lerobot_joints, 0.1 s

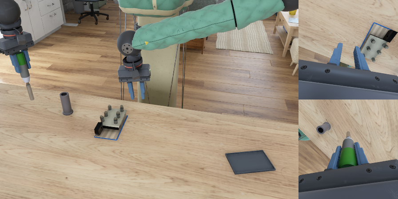R joints 85 64 -102 116 -100 76 -16, 665 -344 273, 0 1 -100, 94 -34 0, 31. L joints 82 35 -111 116 72 -76 -85, 605 84 177, -2 10 -100, 16 -98 -10, 30. Torso joints 855. Base. Camera 1413 334 721, -81 -21 -55, -24 97 0
{"right_j1.pos": 84.9, "right_j2.pos": 63.9, "right_j3.pos": -102.0, "right_j4.pos": 116.4, "right_j5.pos": -99.9, "right_j6.pos": 75.8, "right_j7.pos": -16.1, "right_grip.pos": 28, "left_j1.pos": 81.8, "left_j2.pos": 35.4, "left_j3.pos": -110.7, "left_j4.pos": 116.3, "left_j5.pos": 72.0, "left_j6.pos": -76.2, "left_j7.pos": -85.5, "left_grip.pos": 27, "t1.pos": 854.6, "forward.pos": 0.0, "left.pos": 0.0, "turn_left.pos": 0.0}

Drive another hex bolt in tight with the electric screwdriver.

{"right_j1.pos": 84.9, "right_j2.pos": 63.9, "right_j3.pos": -101.9, "right_j4.pos": 116.4, "right_j5.pos": -99.8, "right_j6.pos": 75.8, "right_j7.pos": -16.1, "right_grip.pos": 0, "left_j1.pos": 80.5, "left_j2.pos": 29.0, "left_j3.pos": -109.4, "left_j4.pos": 112.7, "left_j5.pos": 73.0, "left_j6.pos": -78.1, "left_j7.pos": -82.4, "left_grip.pos": 27, "t1.pos": 854.8, "forward.pos": 0.0, "left.pos": 0.0, "turn_left.pos": 0.0}
